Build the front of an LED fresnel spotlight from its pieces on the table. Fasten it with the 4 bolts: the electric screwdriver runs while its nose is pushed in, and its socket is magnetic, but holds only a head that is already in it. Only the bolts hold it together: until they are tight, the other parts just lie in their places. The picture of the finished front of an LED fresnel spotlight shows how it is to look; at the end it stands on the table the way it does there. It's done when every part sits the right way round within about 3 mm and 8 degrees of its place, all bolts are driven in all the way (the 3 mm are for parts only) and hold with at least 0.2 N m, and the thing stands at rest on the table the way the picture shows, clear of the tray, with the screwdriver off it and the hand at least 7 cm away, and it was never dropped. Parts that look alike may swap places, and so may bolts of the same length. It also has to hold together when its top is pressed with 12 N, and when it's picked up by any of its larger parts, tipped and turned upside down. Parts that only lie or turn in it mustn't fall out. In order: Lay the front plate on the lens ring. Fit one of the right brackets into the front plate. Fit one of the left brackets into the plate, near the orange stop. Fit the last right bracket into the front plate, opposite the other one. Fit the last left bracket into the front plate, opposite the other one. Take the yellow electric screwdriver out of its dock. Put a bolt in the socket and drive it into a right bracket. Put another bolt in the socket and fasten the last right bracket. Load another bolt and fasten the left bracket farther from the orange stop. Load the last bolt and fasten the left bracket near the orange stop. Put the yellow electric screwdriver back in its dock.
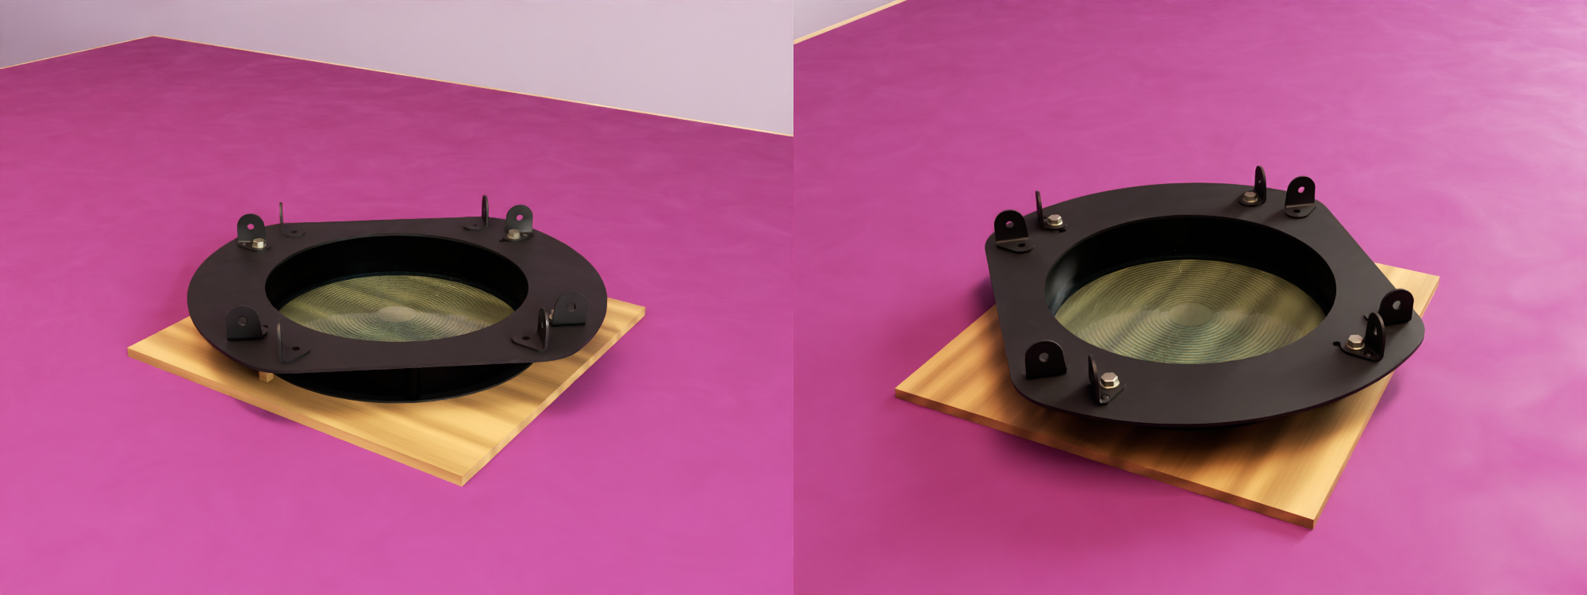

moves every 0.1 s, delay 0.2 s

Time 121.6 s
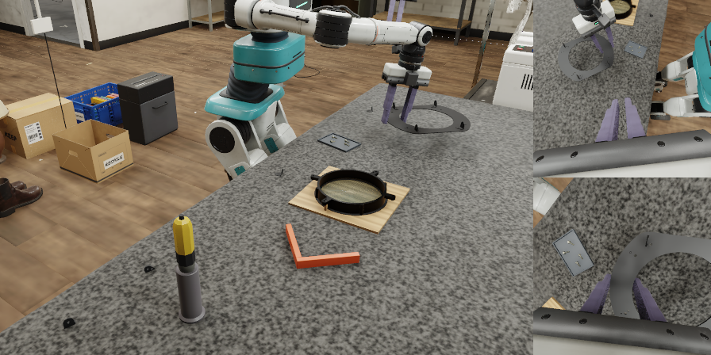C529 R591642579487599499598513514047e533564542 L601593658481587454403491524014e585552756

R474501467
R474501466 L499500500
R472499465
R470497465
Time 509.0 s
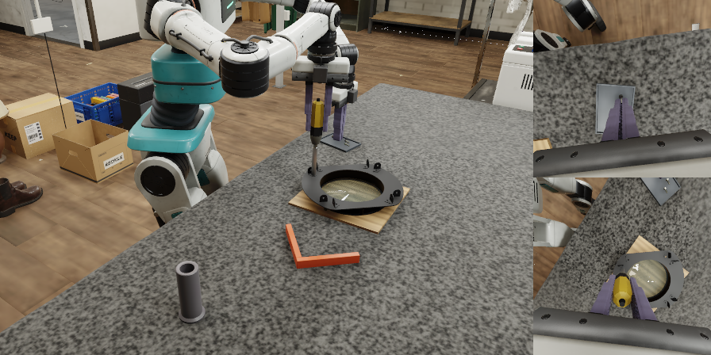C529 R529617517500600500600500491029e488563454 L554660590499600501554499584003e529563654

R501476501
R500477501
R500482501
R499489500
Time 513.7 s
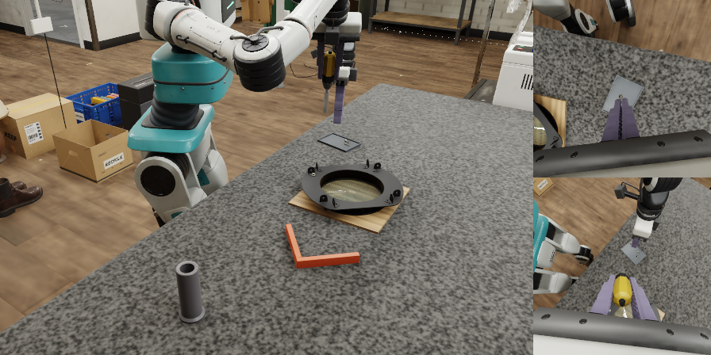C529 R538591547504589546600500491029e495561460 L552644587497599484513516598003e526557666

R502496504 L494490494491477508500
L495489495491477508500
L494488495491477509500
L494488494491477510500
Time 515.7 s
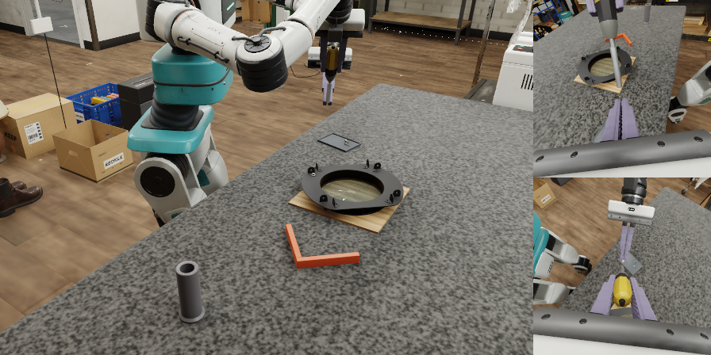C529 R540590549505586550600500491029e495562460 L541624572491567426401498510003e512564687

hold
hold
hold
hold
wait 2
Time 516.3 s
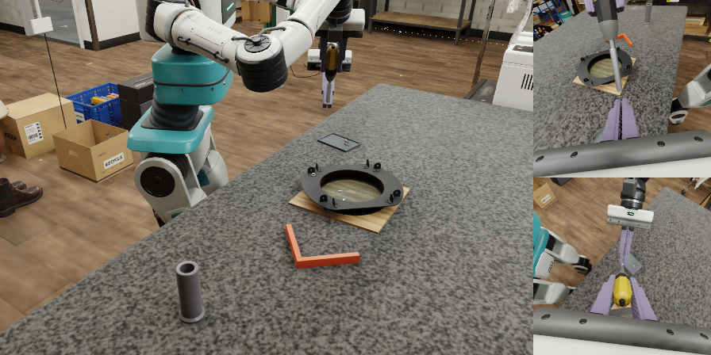C529 R540590549505586550600500491029e495562460 L540625571491567426401498510003e512564686

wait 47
L500500499
L500500497
L500499495
L500498494
L500497495
L500497497
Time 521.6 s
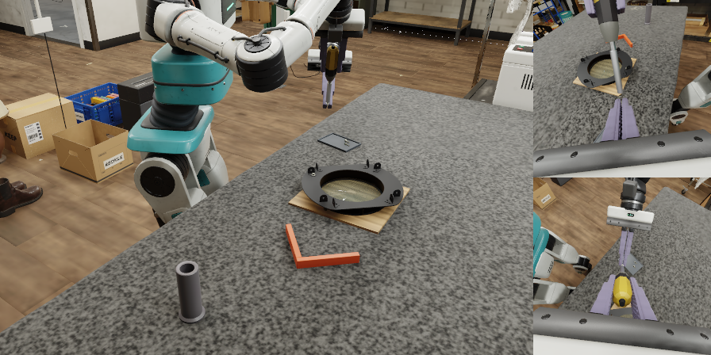C529 R540590549505586550600500491029e495562460 L541625569491567426401498510003e514564685

L500497498
L500497498
L500496498
L499496498
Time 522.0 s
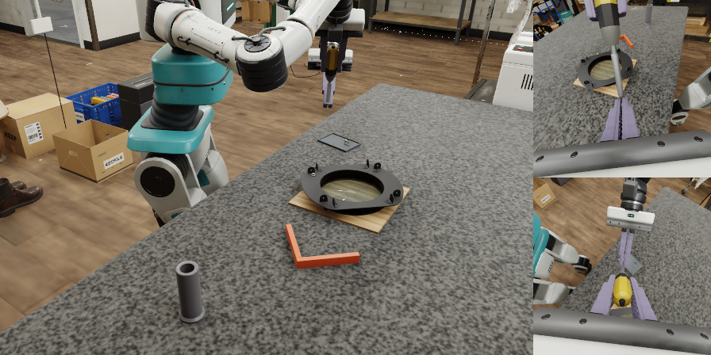C529 R540590549505586550600499491029e495561460 L541624568491567426401498510003e514564684

L499496497
L499495496
L499494496
L499493496
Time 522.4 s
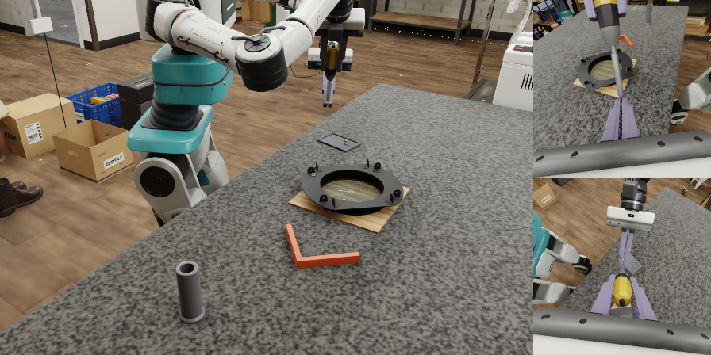C529 R540589549505587550600500491029e495561460 L541623568491567427401498510003e515563684

hold
L500494497
L500495497
L500499498
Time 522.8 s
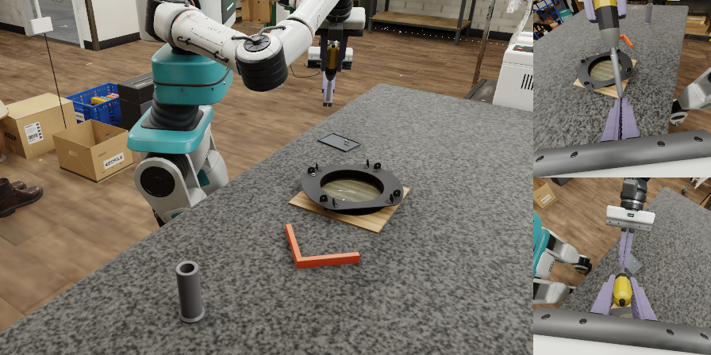C529 R540589549505586550600500491029e495561460 L540622567491568427401498510003e515563684

L500500499
L500500500
L499500500
hold
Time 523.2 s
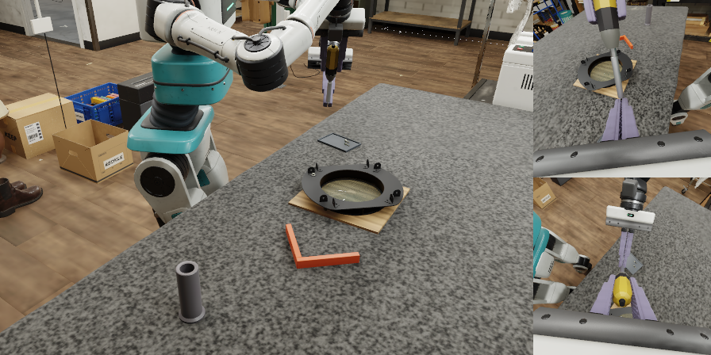C529 R540589549505587550600500490029e495561460 L540623567491567426401498510002e515563684

hold
L500499500
hold
hold
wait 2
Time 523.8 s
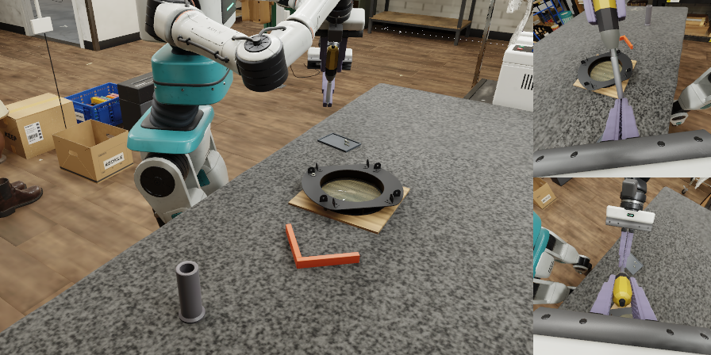C529 R540590549505586550600500491029e495561460 L540623567491567426401498510002e514563684

hold
hold
hold
hold
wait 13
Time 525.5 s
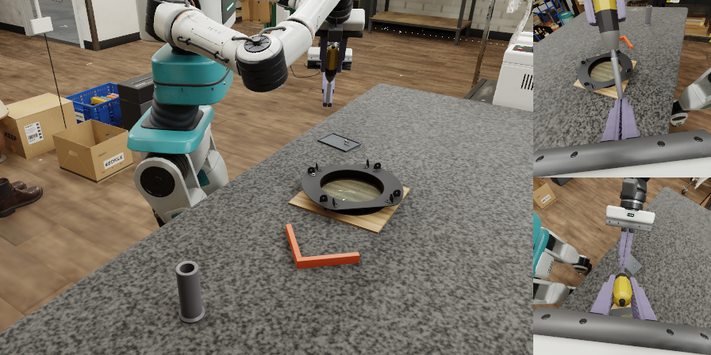C529 R540590549505586550600500491029e495562460 L540623567491567426401498510002e514563684

hold
hold
R500499500
hold
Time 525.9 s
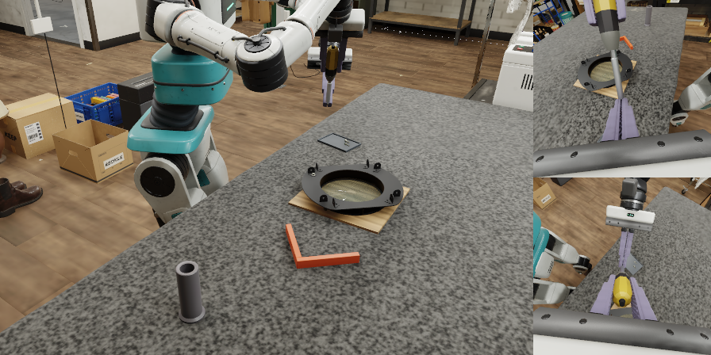C529 R540590549505586550600500491029e495562460 L540623567491567426401498510002e514563684

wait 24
L500501500500500500514
L500501500500500500510
hold
hold
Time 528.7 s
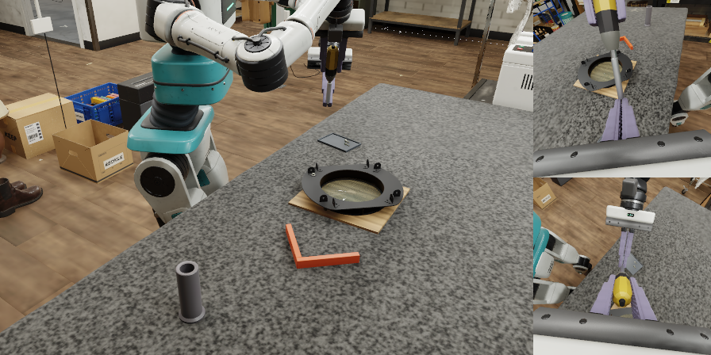C529 R540590549505587550600500491029e495562460 L540623567491567426401498510003e514564684

hold
L500499501
L500498504
L501495508
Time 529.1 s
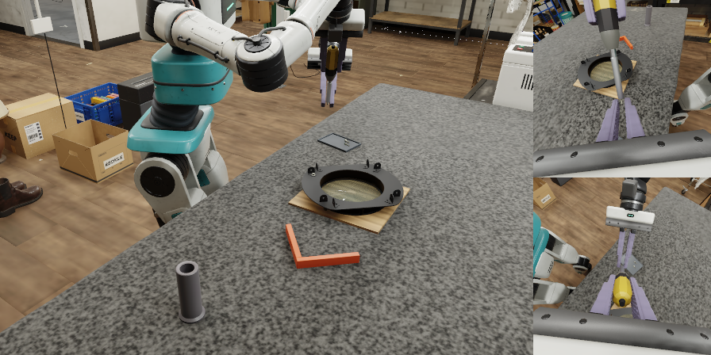C529 R540590549505586550600499491029e495562460 L540623567491567426401498510013e514564684

L502493511500501499500
L503494512501503496500
R501500498 L503497512502506493500
R505502493498500500500 L504501509503510488500
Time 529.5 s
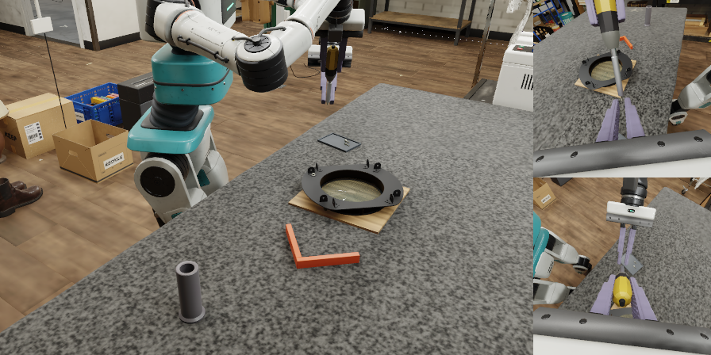C529 R540590549505586550600500491029e495562460 L541621571491567426401500511013e512562687

R508505487497500500500 L505506506505513485500
R512506480495500501500 L506510503506515483500
R516507473493500501500 L507511501506516481500
R520507468491500501500 L507512501506517481500
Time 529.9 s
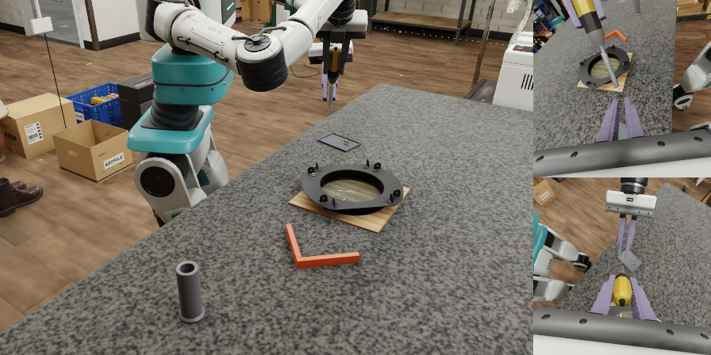C529 R542591545505588547600500491029e495561460 L543622575493572431405517527013e513562687

R522509464490500500500 L507512501506518482500
R522511463490500500500 L507512502507518483500
R522512463491500501500 L507511503507518483504
R522511463491500501500 L507511502507518483500e508495491
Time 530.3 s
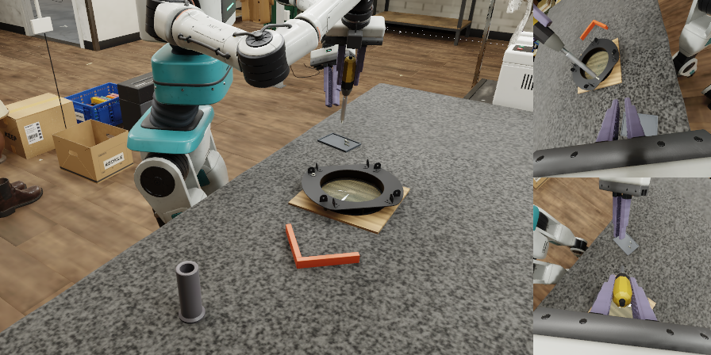C529 R551595531503594535600500491029e496559461 L546628575497579439424538553013e516562683

R522510463490501500500e505494504 L508512501507519484522
R522510462490501500500 L507512500508520485500
R522508462490500500500 L507512500508520485527
R522510463490500501500 L506513501508520486500
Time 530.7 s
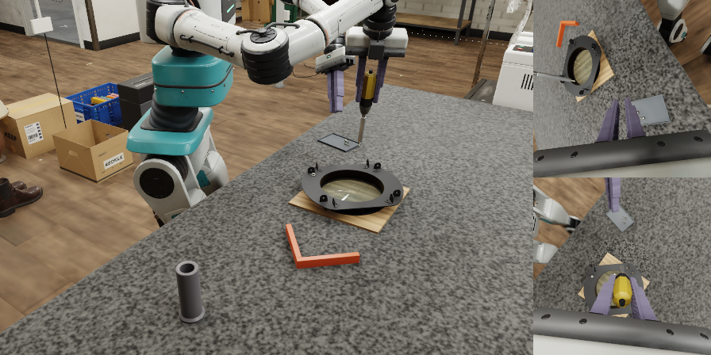C529 R561600515502598521600500490029e499557463 L550633576502586448453546575017e519560678

R523510465490500501500 L507511501509520487500
R521510468492500500500 L507511501509520487500
R517508472493500500500 L507511501509520487500
R512505481495500500500 L507511502509521488500
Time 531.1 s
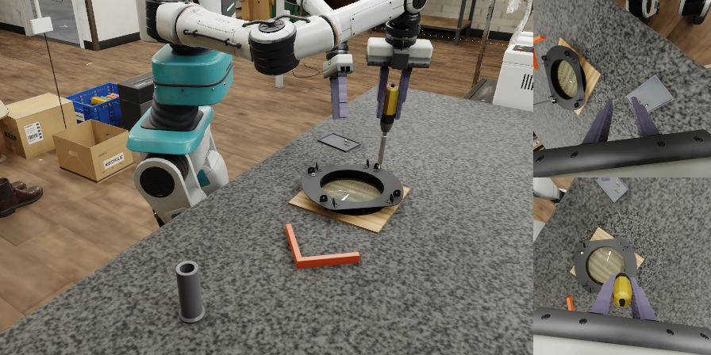C529 R570605499500600507600501491029e503555467 L552638576505591459489542590040e523559673

R508502489496500499500 L507511502509522489500
L506511502510522489500
L506511501510521490500
L507511501510521491500
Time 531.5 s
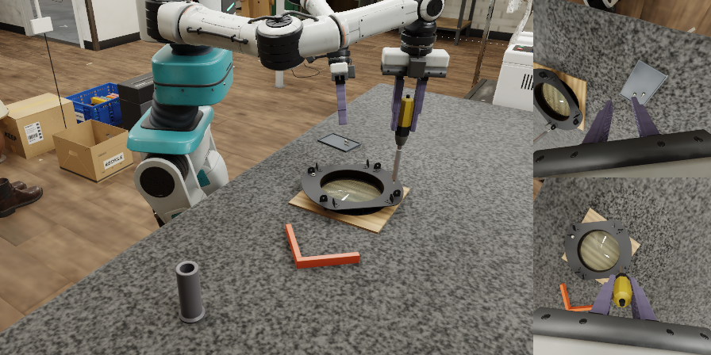C529 R575607492500600500600500491029e504554469 L556643577510594469526528592040e526559667

R500500500 L507511502510521491500
L506509501509519492500
L504507500508516494500
L503505500506512496500
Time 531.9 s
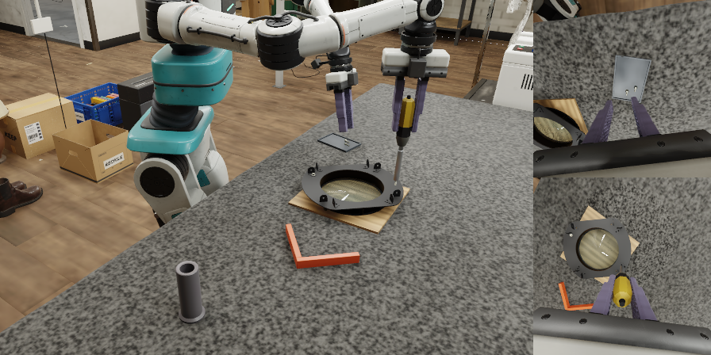C529 R575607492500600500600500491029e504554469 L558648578515597479557509582040e528558660

L502503501504507498500
L501501501502503499500
L500500500
hold
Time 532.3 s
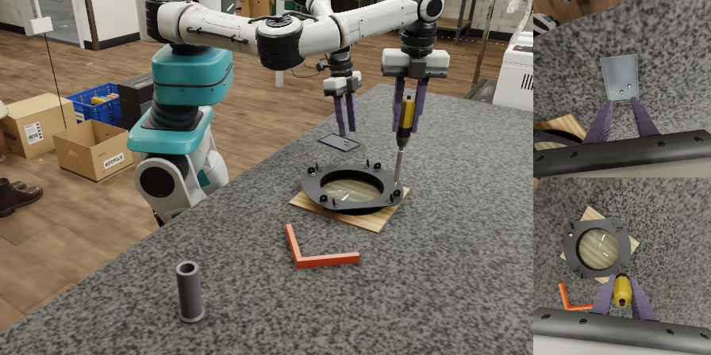C529 R575607492500600500600500491029e504554469 L560650578517597484569500572040e529557657

hold
hold
hold
hold
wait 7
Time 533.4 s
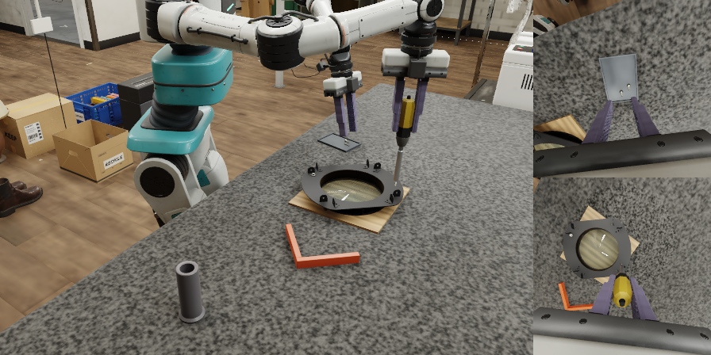C529 R575607492500600500600500491029e504554469 L560650578517597485569500572040e529557657

hold
hold
hold
hold
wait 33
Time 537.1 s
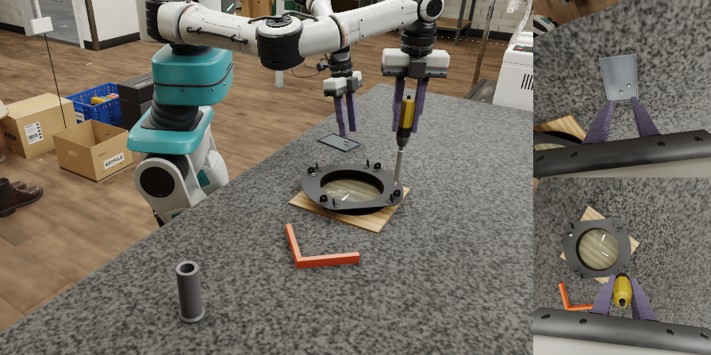C529 R575607492500600500600500491029e504554469 L560650578517597485569500572040e529557657

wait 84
L500500500500500500470
R500501500 L500502500
R500503500 L500504500
R499505499 L501507499
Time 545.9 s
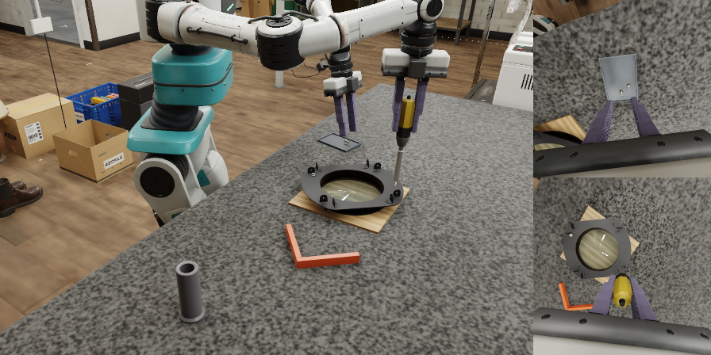C529 R575608492500600500600500491029e504555469 L560650578517597485569500572040e529558657

R499506499 L502509499
R499508499 L503511499
R500509500 L503512499
R500507500 L502512498
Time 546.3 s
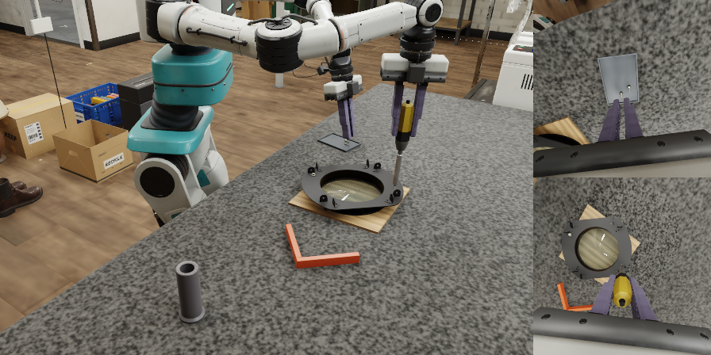C529 R575611491500600500600500491029e504556468 L561654578517597485569500572009e529560656

R500504500 L502510497
R500502500 L501508498
R499501500 L500506499
L500504500
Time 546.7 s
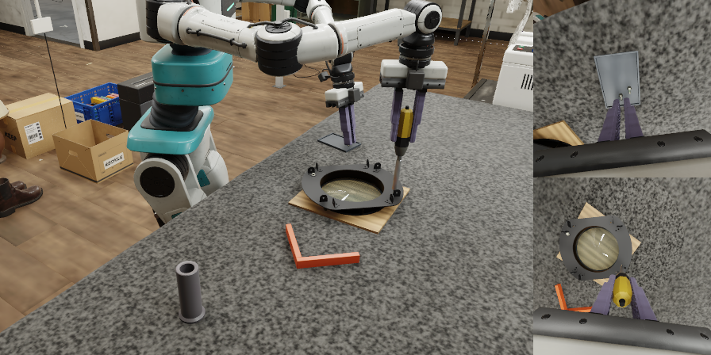C529 R575613491500600500600500491029e503557468 L562658577517597485569500572009e529563654

L500502500
hold
L500500500
L500500500500499500491
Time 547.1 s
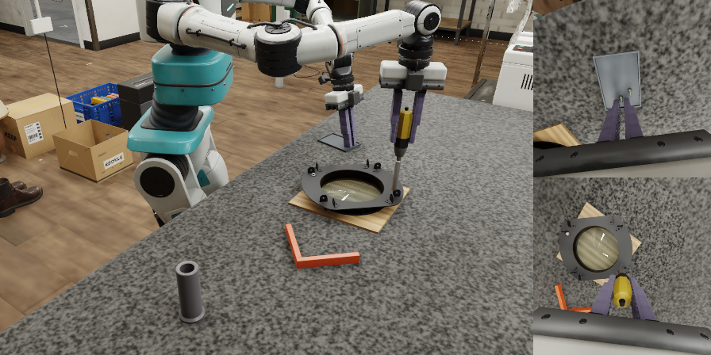C529 R575614491500600500600500491029e503557468 L562660577517597485569500572009e529563653

hold
L500500500500500500500
hold
hold
hold
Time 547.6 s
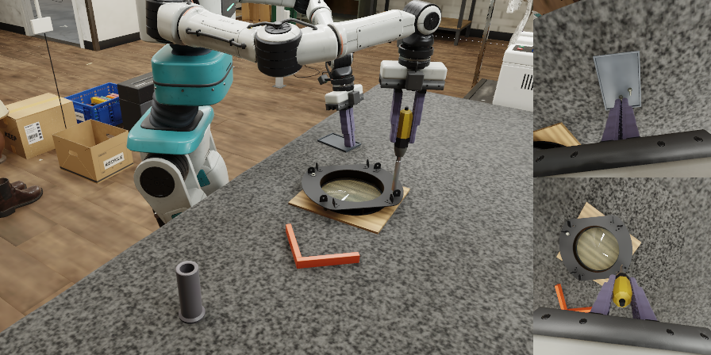C529 R575614491500600500600500491029e503557468 L562660576517597485569500572003e529563653

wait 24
R500499501
hold
hold
R499500500
R499501500
R500501500
R501502500
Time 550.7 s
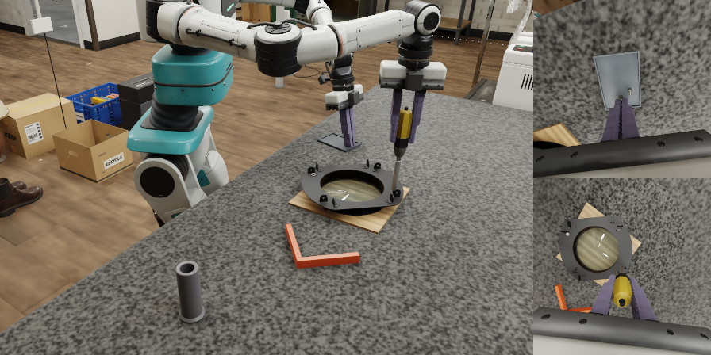C529 R574614492500600500600500491029e503558468 L562660577517597485569500572003e529563653

R501504500
R500499500
hold
hold
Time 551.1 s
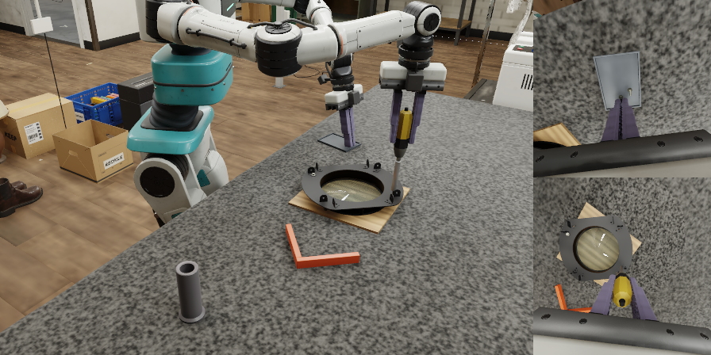C529 R575614492500600500600500491029e503557468 L562660577517597485569500572003e529563653

hold
R500499500
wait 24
R500498500
hold
R500499501
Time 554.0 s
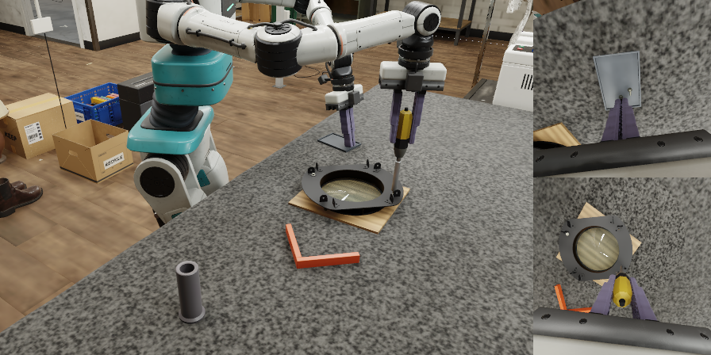C529 R575614491500600500600500491029e503558468 L562660577517597485569500572003e529563653

R500500501
R500501501
R500502500
R500503500
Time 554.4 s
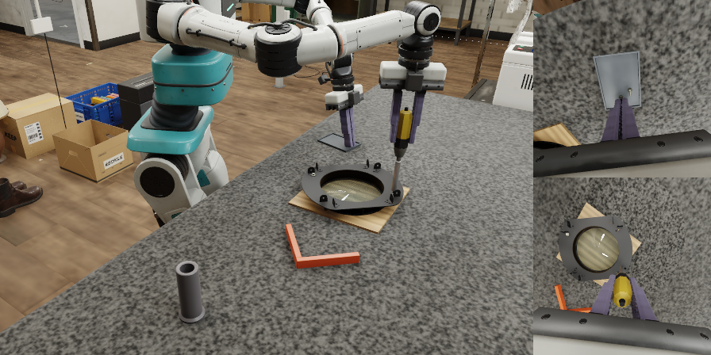C529 R575614492500600500600500491029e503558468 L562660577517597485569500572003e529563653

R500504499
R499503499
R499502500
hold
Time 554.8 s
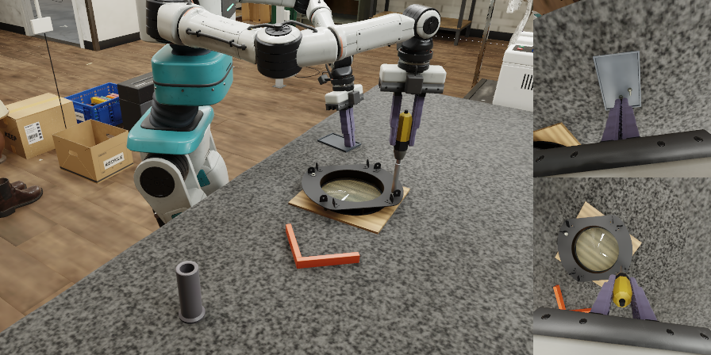C529 R575616492500600501600500491029e503558468 L562660577517597485569500572003e529563653

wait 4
R500501500
R500504500
R500506500
R500506500
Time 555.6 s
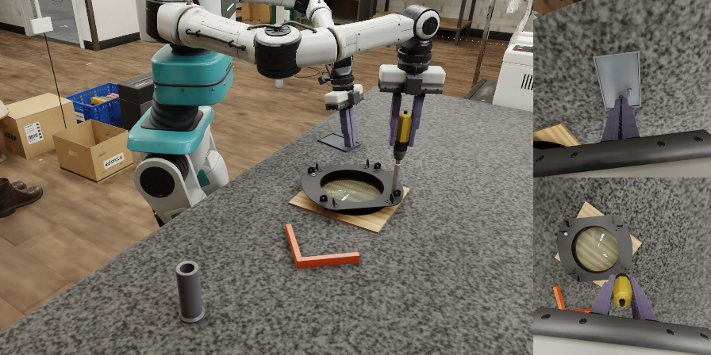C529 R575616492501600500600500491029e503559468 L562660577517597485569500572003e529563653

R500506500
R500507500
R500508500
hold
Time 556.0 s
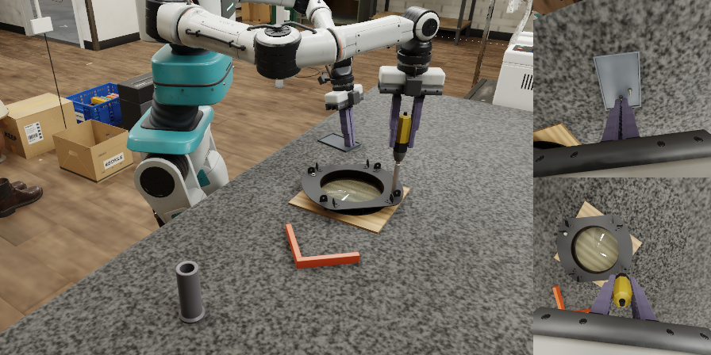C529 R575617492501600500600499491029e503559468 L561660577517597485569499572003e529563653

R500508500
hold
R500509499
hold
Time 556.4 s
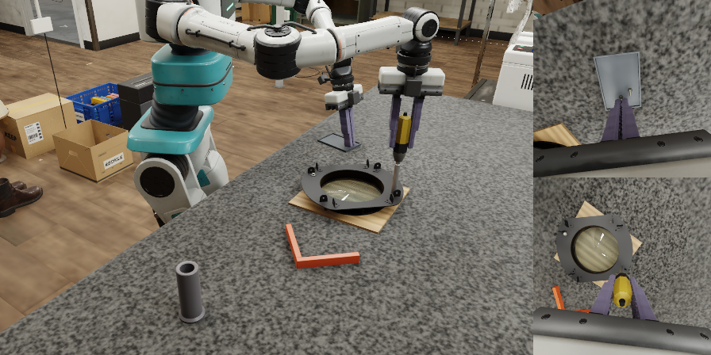C529 R575617492501600500600500491029e503559468 L561660577517597485569499572003e529563653

hold
hold
R500509500
hold
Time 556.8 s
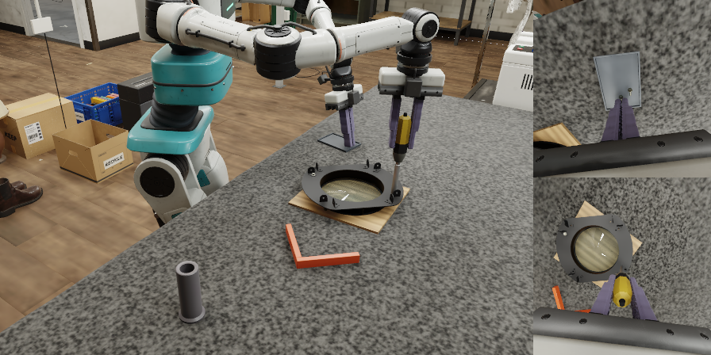C529 R575617492500600500600500491029e503559468 L561660577517597485569500572003e529563653

hold
hold
hold
hold
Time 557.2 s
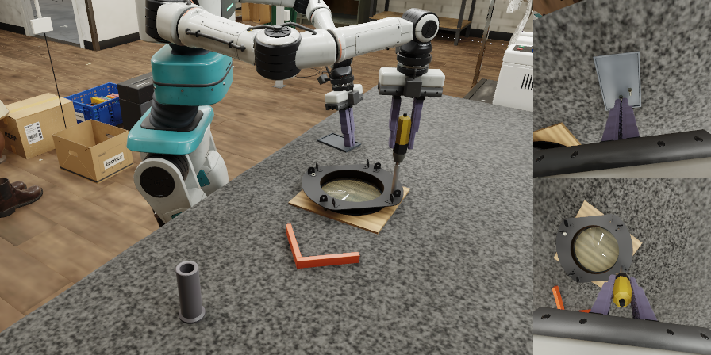C529 R575618492501600500600499491029e503559468 L561660577517597485569499572003e529563653

hold
R500508499
hold
R500508500
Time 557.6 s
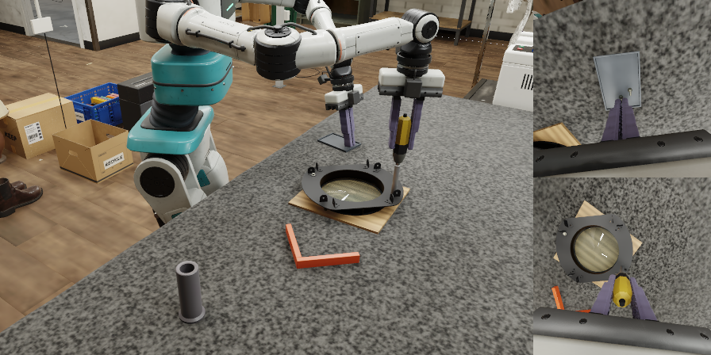C529 R575618492501600500600500491029e503559468 L561660577517597485569499572003e529563653

R500508500
hold
hold
R500508499
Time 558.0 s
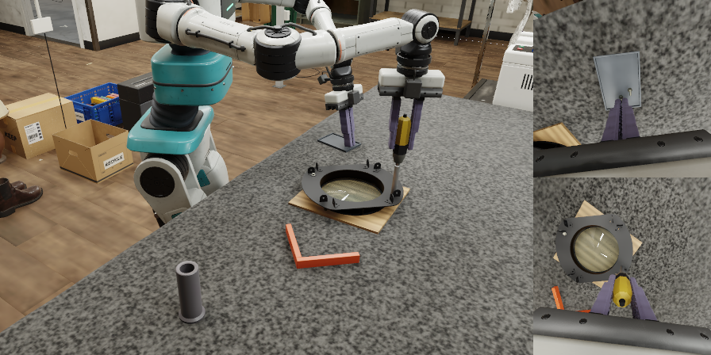C529 R575618492501600500600499491029e503559468 L561659577517597485569499572003e529563653

hold
R500508500
R500509500
hold
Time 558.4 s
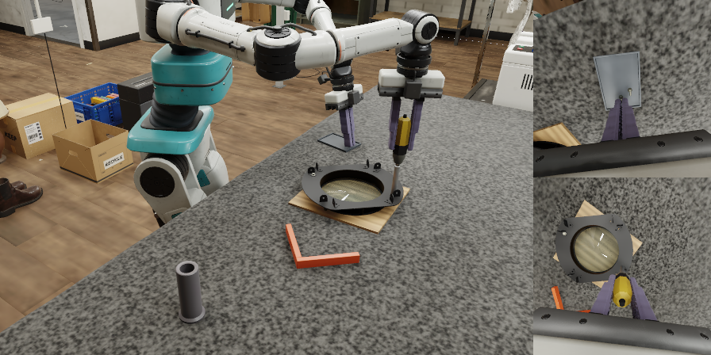C529 R575618492501600500600499491029e503560468 L561659577517597485569499572003e529563653

hold
hold
hold
hold
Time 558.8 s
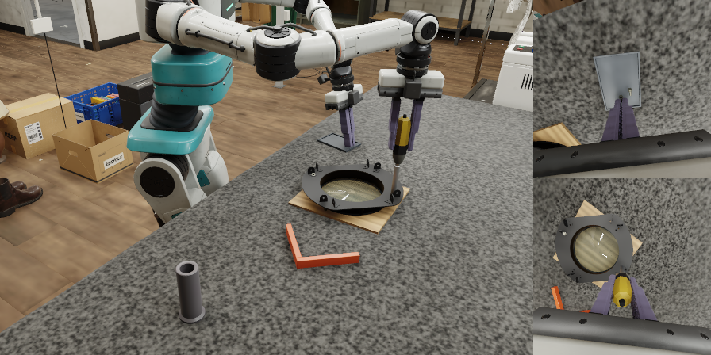C529 R575618492501600500600499491029e503560468 L561659577517597485569499572003e529563653

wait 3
R500508500
R500506500
R500503500
R500498501
R500491501
